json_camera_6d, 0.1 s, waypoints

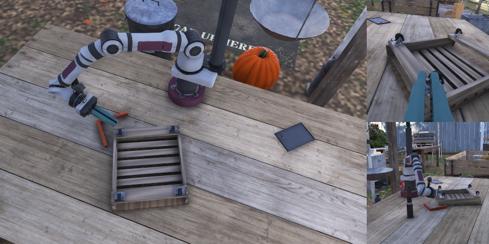R -264 -1 1035, 85 53 4, -43 73 -54, 6. Camera 986, 7 -56 -83
{"arm": {"position": [-0.264, -0.001, 1.035], "rotation": [0.315, -0.440, -0.841, -0.426, 0.726, -0.540], "gripper": 0.006}}

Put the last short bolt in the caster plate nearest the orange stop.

{"arm": {"position": [-0.272, 0.001, 1.038], "rotation": [0.305, -0.429, -0.850, -0.465, 0.712, -0.526], "gripper": 0.000}}
